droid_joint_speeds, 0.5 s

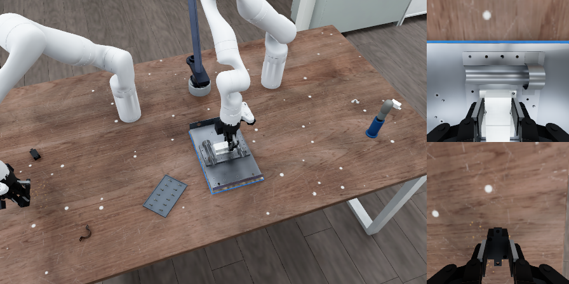R joints -44 46 15 83 -15 58 57, 388 -743 78, -1 8 -100, -13 -99 -8, 26. L joints 78 48 51 105 -48 52 -94, 375 -1 55, 0 1 -100, 100 -1 0, 37. Camera 1131 -337 1096, -58 21 -78, 32 95 1

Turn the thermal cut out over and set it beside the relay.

[0.17, -0.07, 0.04, 0.01, -0.18, 0.58, -0.48, 0.98, 0.03, -0.07, 0.06, -0.02, 0.09, 0.08, -0.04, 0.57]
